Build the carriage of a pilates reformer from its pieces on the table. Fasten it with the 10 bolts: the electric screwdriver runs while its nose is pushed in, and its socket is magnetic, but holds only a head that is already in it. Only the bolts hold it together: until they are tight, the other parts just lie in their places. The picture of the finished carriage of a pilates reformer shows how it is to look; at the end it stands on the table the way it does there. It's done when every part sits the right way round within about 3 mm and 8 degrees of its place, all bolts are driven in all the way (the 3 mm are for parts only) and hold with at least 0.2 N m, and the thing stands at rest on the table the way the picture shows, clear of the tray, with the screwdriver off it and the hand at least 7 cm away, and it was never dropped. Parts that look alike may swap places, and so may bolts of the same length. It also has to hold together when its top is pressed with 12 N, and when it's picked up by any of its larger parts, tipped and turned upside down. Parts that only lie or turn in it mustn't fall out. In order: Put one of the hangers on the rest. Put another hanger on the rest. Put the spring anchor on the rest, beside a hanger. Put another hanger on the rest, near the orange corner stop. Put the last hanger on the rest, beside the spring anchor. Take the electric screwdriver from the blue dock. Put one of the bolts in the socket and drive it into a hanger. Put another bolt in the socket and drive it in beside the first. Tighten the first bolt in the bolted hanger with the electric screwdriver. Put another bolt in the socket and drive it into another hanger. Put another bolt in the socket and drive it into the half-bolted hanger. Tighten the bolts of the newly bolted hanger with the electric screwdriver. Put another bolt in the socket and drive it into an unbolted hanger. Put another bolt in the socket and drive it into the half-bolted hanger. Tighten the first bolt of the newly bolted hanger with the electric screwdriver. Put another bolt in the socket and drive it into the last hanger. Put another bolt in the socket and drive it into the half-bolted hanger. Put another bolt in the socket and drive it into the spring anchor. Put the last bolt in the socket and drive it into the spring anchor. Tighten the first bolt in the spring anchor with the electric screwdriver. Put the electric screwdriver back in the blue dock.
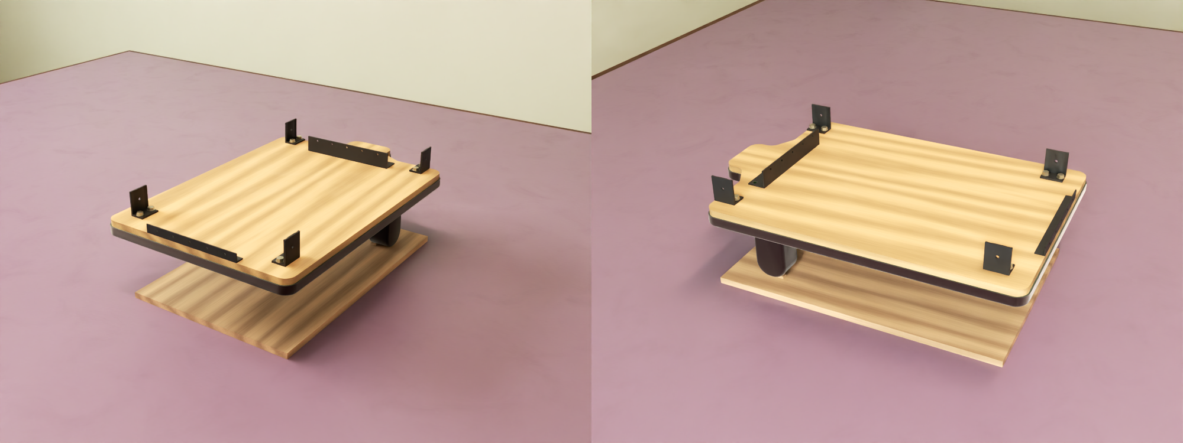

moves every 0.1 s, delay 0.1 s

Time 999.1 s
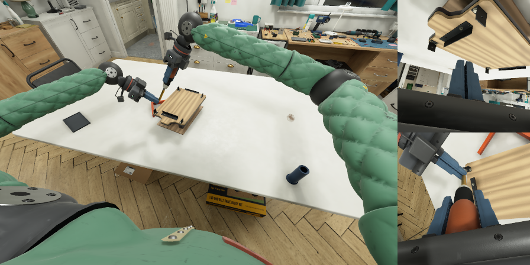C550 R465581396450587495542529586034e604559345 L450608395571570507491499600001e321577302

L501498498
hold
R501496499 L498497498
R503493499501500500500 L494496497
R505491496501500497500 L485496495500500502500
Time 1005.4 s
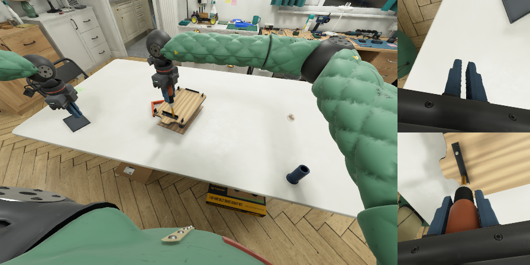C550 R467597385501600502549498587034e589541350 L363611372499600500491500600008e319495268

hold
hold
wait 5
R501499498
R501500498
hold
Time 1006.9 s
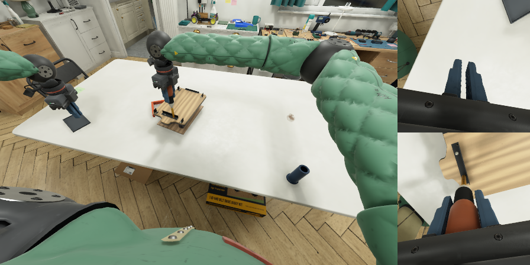C550 R467597385501600501549498587034e589541350 L363611372499600500491500600008e319495268

R501498497
R502498497
hold
R502499500
hold
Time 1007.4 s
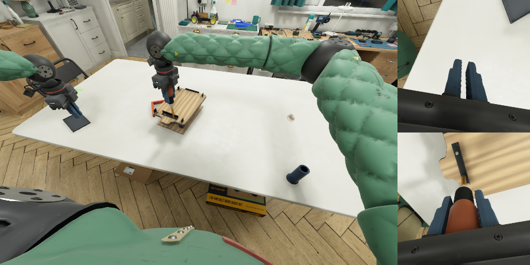C550 R467597385501600503549498587034e590541350 L363611372499600500491500600008e319495268

R501499499
L501498499
hold
hold
hold
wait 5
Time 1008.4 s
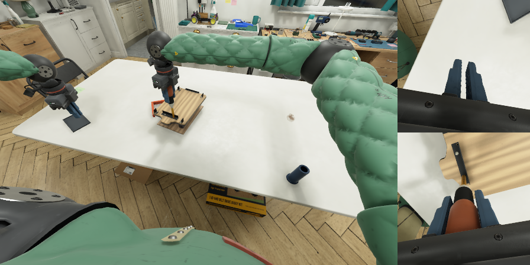C550 R467597385501600502549498587034e589541350 L363611372499600500491500600008e319495269

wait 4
R501500499
hold
R501503499
R501505499
R501505499
hold
R501504499
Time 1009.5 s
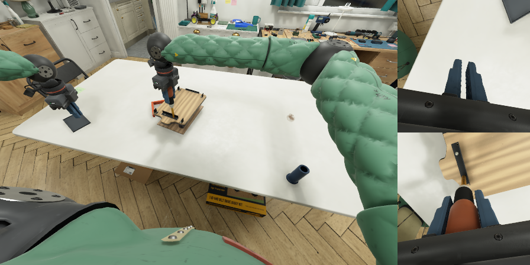C550 R467598386501600502549498587034e589542350 L363611372499600500491500600008e319495269

hold
hold
R501504498
hold
hold
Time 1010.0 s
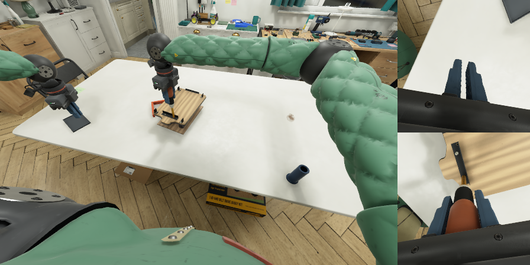C550 R467598386501600503549497587034e589542350 L363611372499600500491500600008e319496269

hold
R501505499
hold
hold
hold
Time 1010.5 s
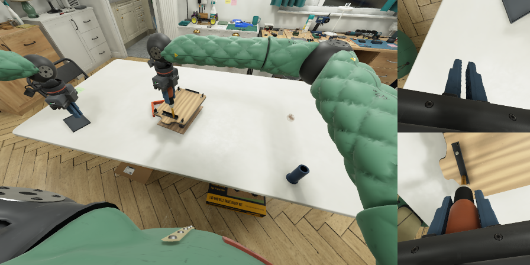C550 R467599386501600502549498587034e589542350 L363611372499600500491500600008e319496269

hold
hold
hold
hold
R501504498
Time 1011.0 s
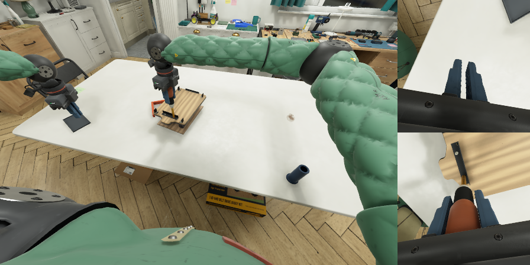C550 R467599386501600502549498587034e589542350 L363611372499600500491500600008e319496269

hold
hold
R501505498
hold
hold
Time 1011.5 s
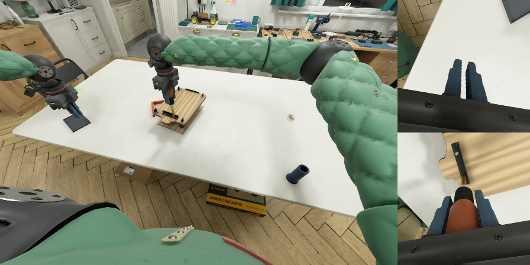C550 R467599386501600503549497587034e589542350 L363611372499600500491500600008e319496269

R501506498500500500500
R501505498
hold
R500506498
R500504498
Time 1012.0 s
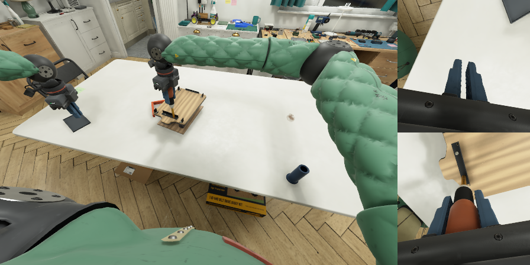C549 R467599386501600502549498587034e589542350 L363611372499600500491500600008e319496269

hold
hold
hold
R501502499
R501500499
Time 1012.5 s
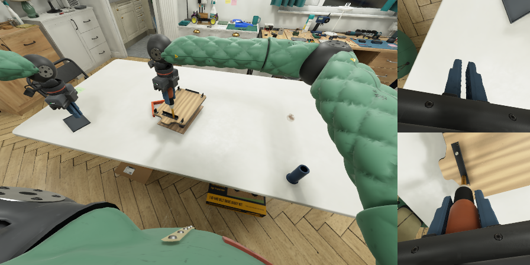C550 R467599386501600502549498587034e589542350 L363611372499600500491500600008e319495269

R501497499
R501496498
R501496498
R500496498
hold
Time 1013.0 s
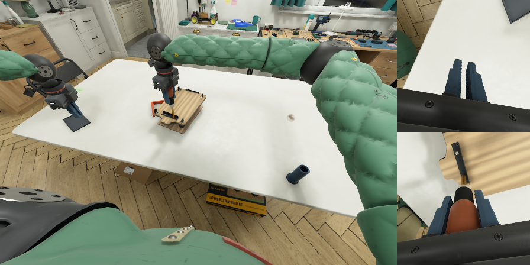C550 R467598386501600502549498587034e589542350 L363611372499600500491500600008e319495268

hold
R501497498
hold
hold
hold
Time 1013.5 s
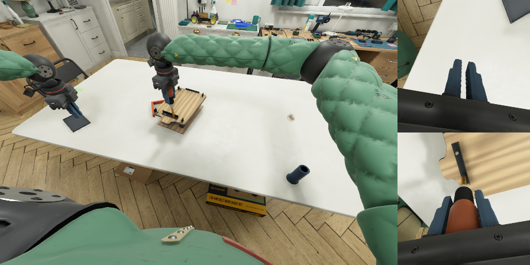C550 R467598385501600503549497587034e589541350 L363611372499600500491500600008e319495268

hold
hold
hold
hold
hold
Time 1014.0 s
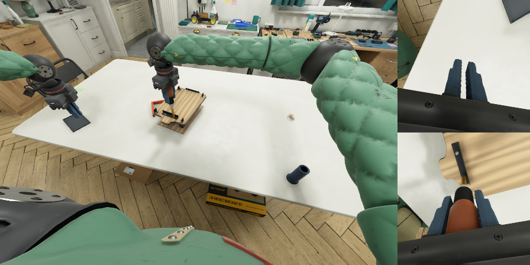C550 R467598385501600503549497587034e589541350 L363611372499600500491500600008e319495268

hold
hold
hold
hold
hold
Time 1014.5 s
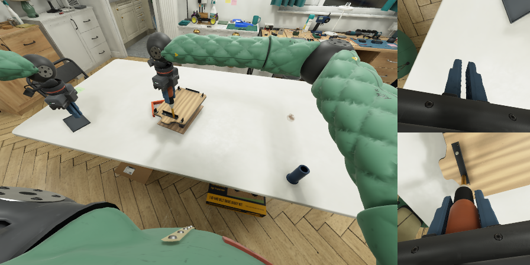C550 R467598385501600503549497587034e589541350 L363611372499600500491500600008e319495268

hold
R501501499
R501507499
hold
R501498499
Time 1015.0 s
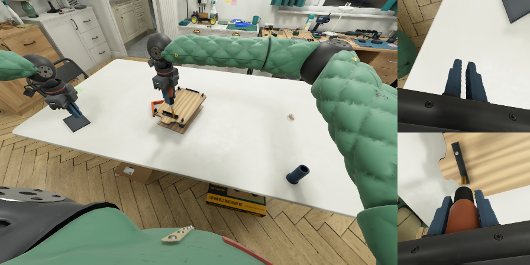C550 R467599386501600503549497587034e589542350 L363611372499600500491500600008e319495269

R501495499499501500500
R501496499500503500500
R501497498500503500500
R501497498500503500500
R501497498500503500500
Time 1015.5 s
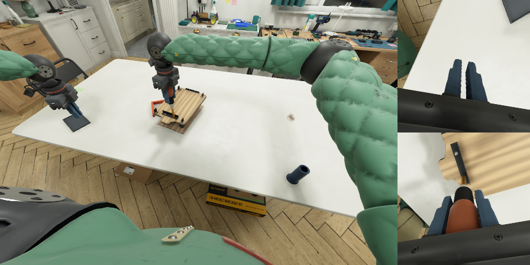C550 R467598386501600502551498586034e589542350 L363611372499600500491500600008e319495268

R500497498500504500500
hold
hold
R501499499
R501498499
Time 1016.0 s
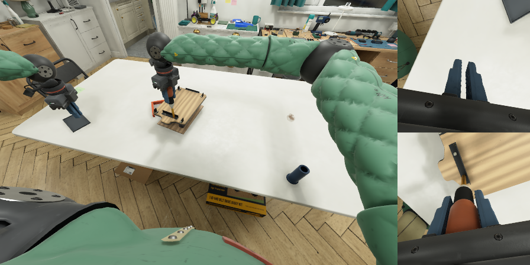C550 R467598386501600503555497583034e589541350 L363611372499600500491500600008e319495268

hold
hold
hold
hold
hold
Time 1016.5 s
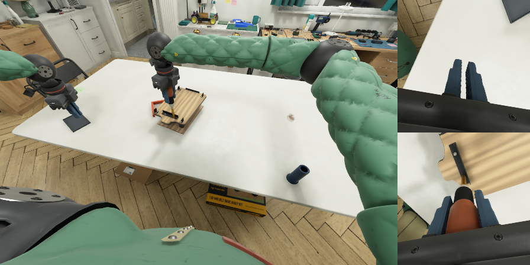C550 R467598386501600502555498583034e589541350 L363611372499600500491500600008e319495268

hold
hold
hold
hold
R501501498
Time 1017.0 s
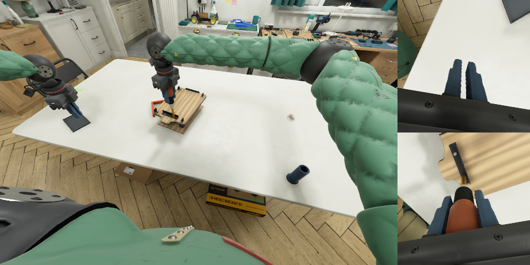C550 R467598386501600502555498583034e589541350 L363611372499600500491500600008e319495268

R501506499
R501506499500501500500
R501498499
R501493498500501500500
R501495498499502500500
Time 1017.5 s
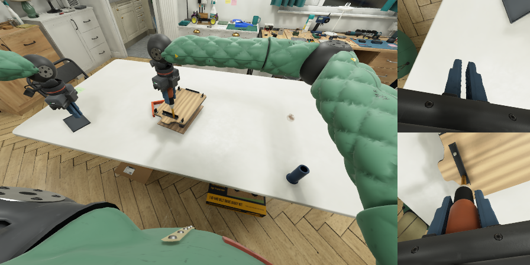C550 R467599386501600503556497583034e589542350 L363611372499600500491500600008e319495269

R501495498499503500500
R501496498500503500500
R501496498500503500500
R501496498500504500500
R501497499
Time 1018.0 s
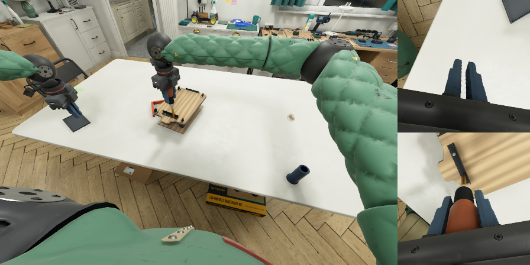C550 R467598386501600503559497580034e589541350 L363611372499600500491500600008e319495268

R501497499499502500500
hold
R501497498500500500500
hold
hold
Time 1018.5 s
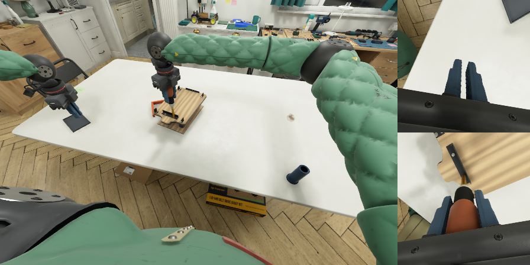C550 R467598386501600502562498578034e589541350 L363611372499600500491500600008e319495268

hold
hold
hold
hold
hold
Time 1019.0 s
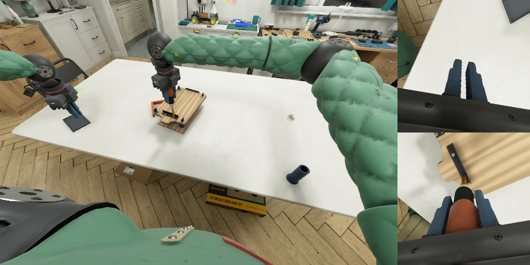C550 R467598386501600502562498578034e589541350 L363611372499600500491500600008e319495268

hold
hold
R501502499
R501508499
R501504499
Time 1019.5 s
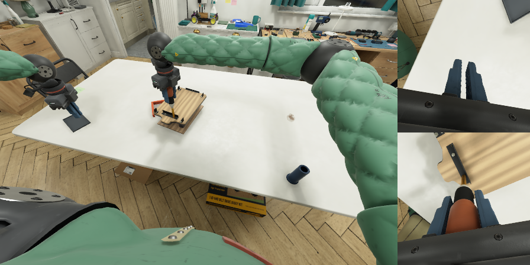C550 R467598386501600502562498578034e589542350 L363611372499600500491500600008e319495268

R501495499500501500500
R501499499500500500500
hold
hold
hold
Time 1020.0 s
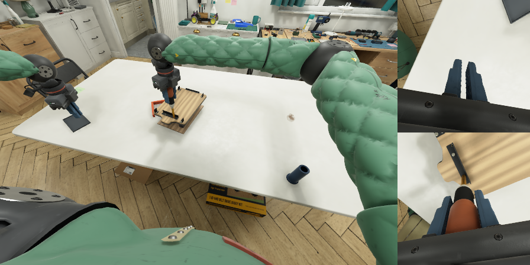C550 R468599386501600502562498579034e589542350 L363611372499600500491500600008e319495269

hold
hold
hold
R500498498
R500495498
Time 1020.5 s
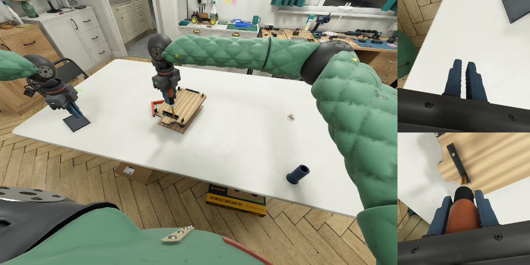C550 R468599386501600502562498579034e589542350 L363611372499600500491500600008e319495269

R500493498
R500492498500499500500
hold
R501496499
R501496499
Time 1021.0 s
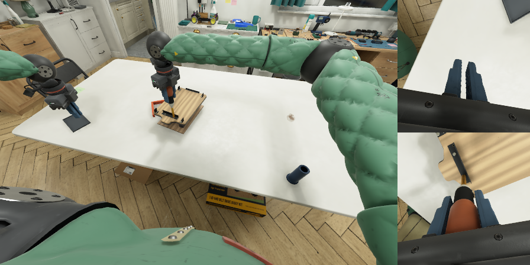C550 R467597386501600503561497579034e589541350 L363611372499600500491500600008e319495268

R502494499
hold
R501496498
hold
hold
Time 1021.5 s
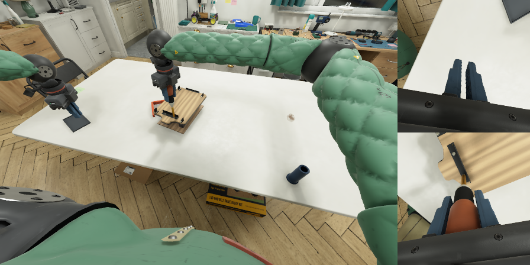C550 R468596386501600503561497579034e589540350 L363611372499600500491500600008e319495268

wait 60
R499497500
R493496503
R488495506
R485496506
R486497507501501501500
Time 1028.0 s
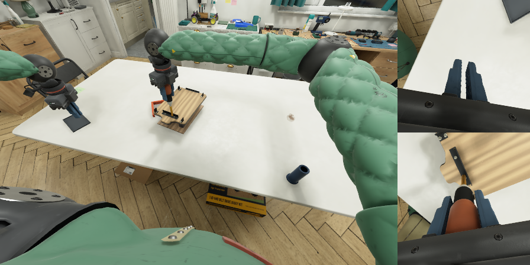C550 R465596387501600502561498579034e586540351 L363611372499600500491500600008e319495268

R487498506
R487498506500501500500
R487498506500501500500
R488498505
R494499502500501500500
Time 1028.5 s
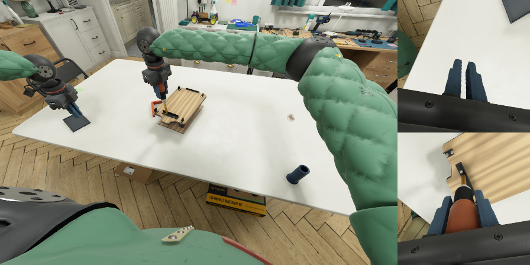C550 R457596392501600502562498578034e578540352 L363611372499600500491500600008e319495268

R499499499
R501499498501501500500
R501499498
R501500499500501500500
R501500499
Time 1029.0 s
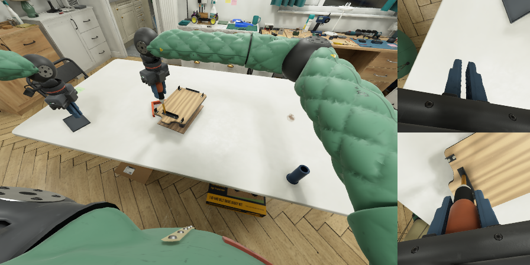C550 R455597392501600503563497577034e576540352 L363611372499600500491500600008e319495268

R500500498500501500500
hold
R502498498
R502498499500501501500
R501498500
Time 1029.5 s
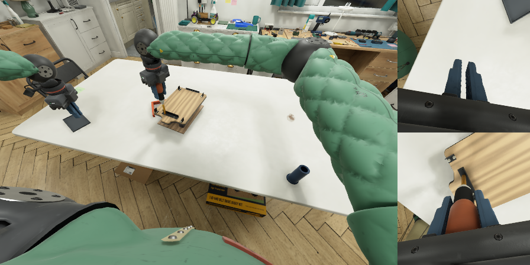C550 R455598392501600503564497576034e576541352 L363611372499600500491500600008e319495268

hold
R501498499501501499500
R501501499501501500500
R501507499501501500500
R501508499
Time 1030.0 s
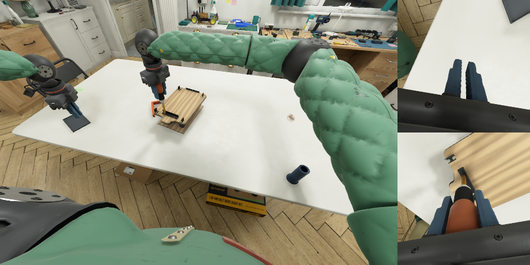C550 R455598392500600502566498575034e577542352 L363611372499600500491500600008e319495269

R501501499500501500500
R500496499500501500500
R500495499
R500496499501501500500
hold
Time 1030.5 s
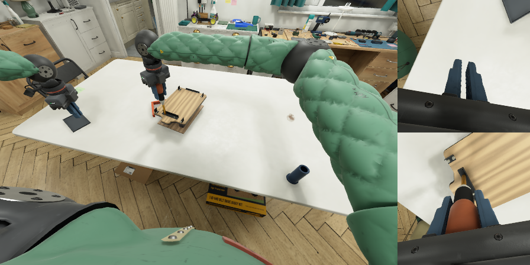C550 R455598393501600502567498574034e576542352 L363611372499600500491500600008e319495269

hold
R502497499501501500500
R501497499
hold
hold
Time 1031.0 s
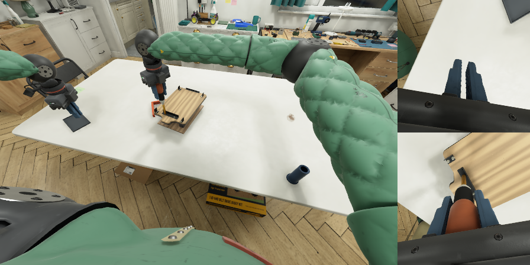C550 R455598392501600502568498573034e576542352 L363611372499600500491500600008e319495268

hold
hold
hold
hold
hold
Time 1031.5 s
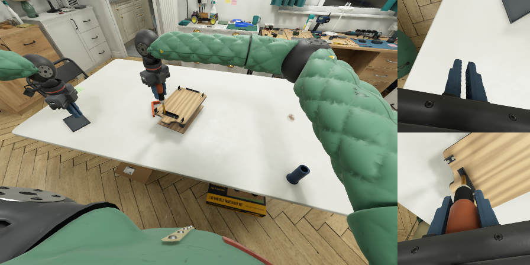C550 R455598392501600502568498573034e576541352 L363611372499600500491500600008e319495268

R501497499500501500500
hold
hold
hold
hold
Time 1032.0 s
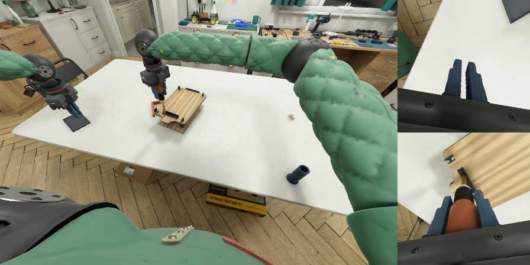C550 R455598392501600502569498572034e576541352 L363611372499600500491500600008e319495268

hold
hold
R501501499
R501507499
R501506499501500500500
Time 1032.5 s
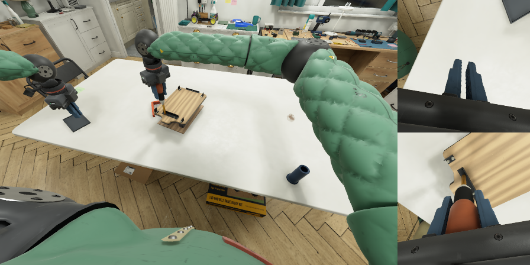C550 R455598393501600502569498573034e576542352 L363611372499600500491500600008e319495268

R501499499
R501496499500501500500
R501496499500502500500
R501496499501503500500
R501496499501504500500
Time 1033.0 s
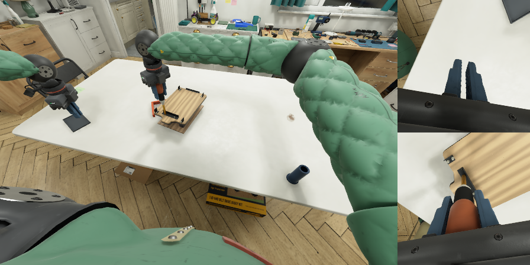C550 R455598393501600502570498572034e576542352 L363611372499600500491500600008e319495269

R501497498501504500500
R501497498501503500500
R501497499501502500500
hold
R501497499500501500500
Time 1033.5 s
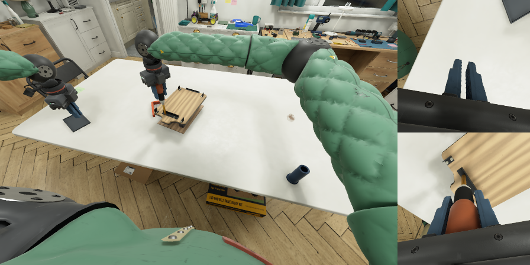C550 R455598392501600503574498567034e576541352 L363611372499600500491500600008e319495268

hold
hold
hold
hold
hold
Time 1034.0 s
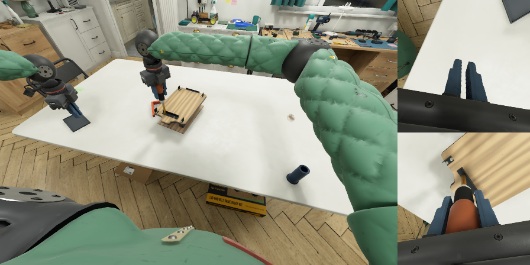C550 R456598392500600503574498567034e577541352 L363611372499600500491500600008e319495268

hold
hold
hold
hold
hold
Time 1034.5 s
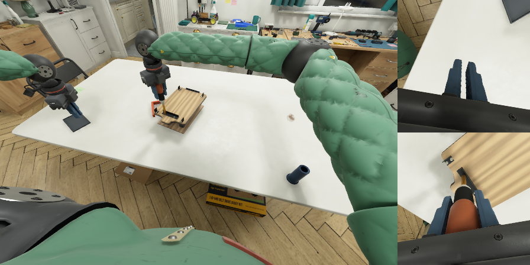C550 R456598392500600502574498567034e577541352 L363611372499600500491500600008e319495268

R501501499
R501507500
R501505500
R501496499
R501494499501501500500
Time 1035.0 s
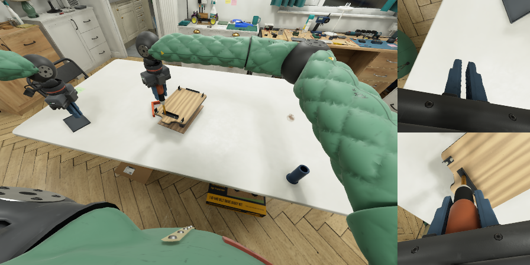C550 R455599393500600502574498567034e576542353 L363611372499600500491500600008e319495269

R501496499501503500500
R501496499500503500500
R501496498501503500500
R501496498501503500500
R501497499500504500500
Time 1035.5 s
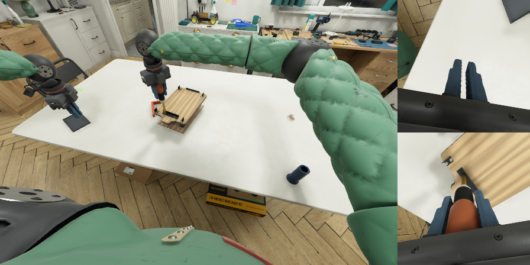C550 R456598393500600502577498564034e577541352 L363611372499600500491500600008e319495268

R501497499500503500500
hold
hold
hold
hold
